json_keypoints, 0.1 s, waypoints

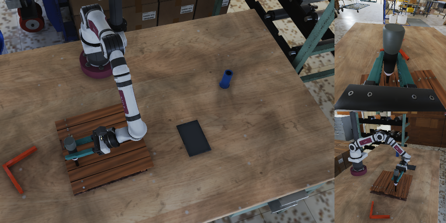R 480 -198 165, -10 -94 -32, -99 11 0, 29. Camera 1003 -117 1210, -47 24 -85, 32 94 8
{"arm": {"points": [492.5, -84.9, 203.0, 504.7, -200.7, 164.8, 455.6, -195.4, 164.9]}}

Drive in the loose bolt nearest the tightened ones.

{"arm": {"points": [492.7, -85.9, 200.6, 490.5, -200.3, 163.0, 470.6, -198.1, 162.9]}}
